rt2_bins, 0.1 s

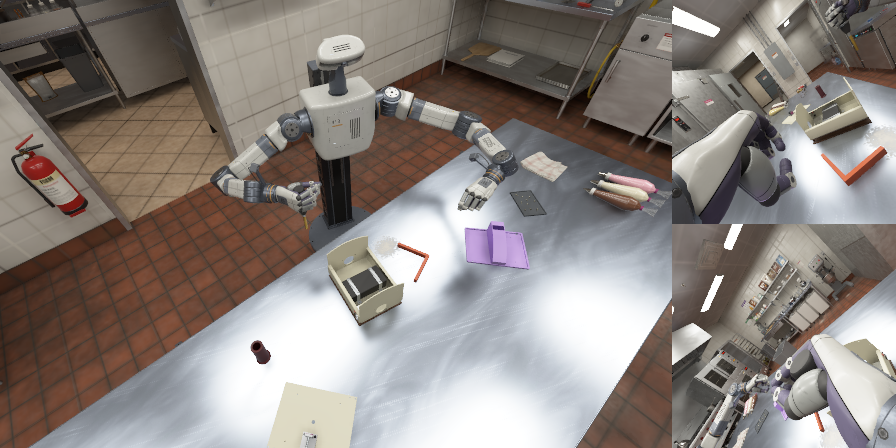R 501 -237 378, -4 100 2, 100 4 6, 0, tips 17 33 122, 22 41 122, 5 34 118, -10 39 75, -21 37 73. L 654 222 219, 17 -50 -85, -34 78 -53, 4, tips 18 -33 106, 18 -61 108, 6 -44 74, -10 -40 66, -21 -39 60. Base. Camera 1259 -408 1075, -64 18 -75, 34 94 -7

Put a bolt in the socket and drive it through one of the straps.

0 128 128 128 128 128 128 255 128 128 128 128 128 128 128 128 128 128 128 128 128 128 128 127 140 124 136 135 148 244 128 128 128 128 128 128 128 128 128 128 128 128 128 128 128 128 128 128
